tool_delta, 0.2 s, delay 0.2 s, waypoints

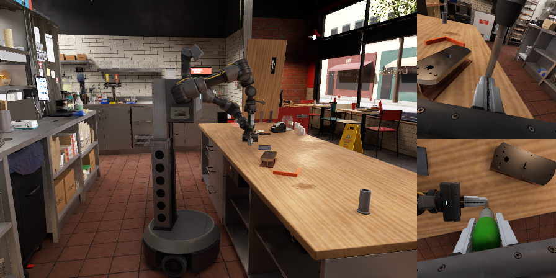R 286 269 1927, 4 100 0, 16 0 -99, 35. L 287 417 1938, -12 23 -96, -99 0 13, 2. Base. Camera 1272, 0 19 98, 100 0 0

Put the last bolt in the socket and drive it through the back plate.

R500500501499500532465 L500500500500500500498 B500500500
